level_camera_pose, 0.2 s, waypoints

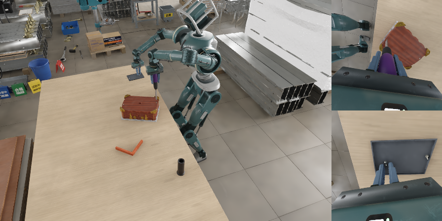R -277 1166 1926, 0 100 -1, -83 0 -56, 12. L -89 903 1384, 0 100 0, -94 0 -33, 34. Base. Camera 1185, -1 65 76, 100 2 0
R431791732500600499417500444012 L478726596500600500406500467034 B500500500

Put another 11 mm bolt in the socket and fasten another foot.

R431793732 L478726596500600500406500467000
